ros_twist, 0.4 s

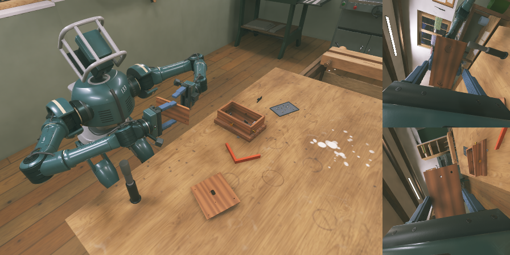R 459 65 340, 4 100 -7, -5 -7 -100, 74. L 429 107 339, 22 -97 6, -5 -7 -100, 82. Base. Camera 1054 -419 905, -55 53 -65, 72 69 -5

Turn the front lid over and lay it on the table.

right_twist: {linear: {x: 0.000, y: 0.000, z: 0.000}, angular: {x: 0.00, y: 0.00, z: 0.00}}
right_gripper: {position: 0.064}
left_twist: {linear: {x: 0.011, y: -0.059, z: 0.003}, angular: {x: 0.00, y: 0.00, z: 0.00}}
left_gripper: {position: 0.082}
cmd_vel: {linear: {x: 0.000, y: 0.000}, angular: {z: 0.000}}
